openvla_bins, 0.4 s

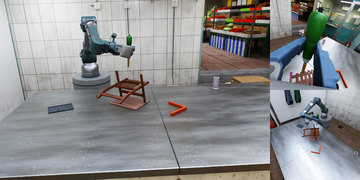R -16 -261 1370, 80 -6 59, 58 28 -76, 25. Base. Camera 534, -3 -95 -32

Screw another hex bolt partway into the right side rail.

150 163 146 129 128 120 0 128 128 128
